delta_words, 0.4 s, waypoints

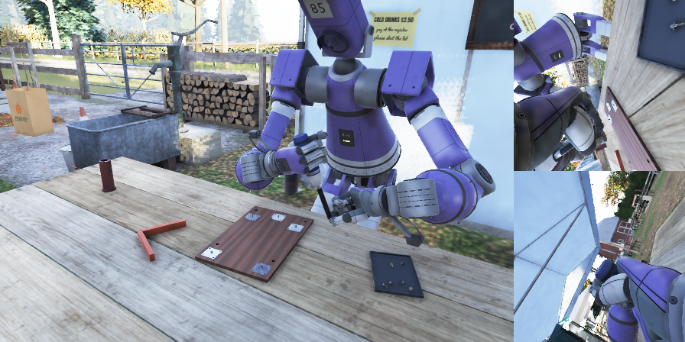R 166 207 751, 92 -40 3, -1 -9 -100, 0, tips 35 64 103, 20 38 68, 6 37 67, -10 34 61. L 165 397 738, -87 47 16, -22 -9 -97, 0, tips 19 -41 106, 19 -53 107, 7 -45 63, -10 -43 56. Base. Camera 498, 0 35 94, 100 0 0

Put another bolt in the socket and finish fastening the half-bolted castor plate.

R right 2 down 2 tipright 1t499501499i500506489m499507491r500510493 L right 9 down 8 tipaway 0t498497498i500502499m500500502r500501501 B500500500
